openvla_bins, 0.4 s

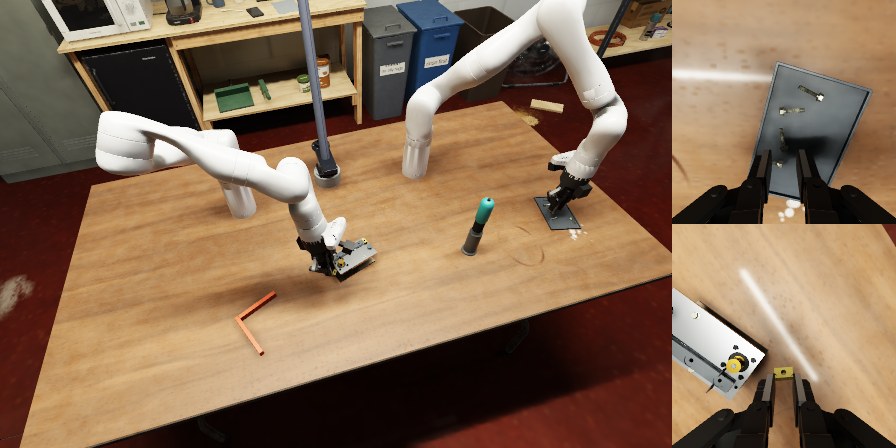R -19 116 964, 24 68 70, -34 73 -59, 16. L 725 -63 1150, 5 65 76, 96 -25 15, 23. Camera 923, -5 -65 -76

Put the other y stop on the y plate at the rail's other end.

120 113 136 118 119 43 0 128 128 128 128 128 128 69
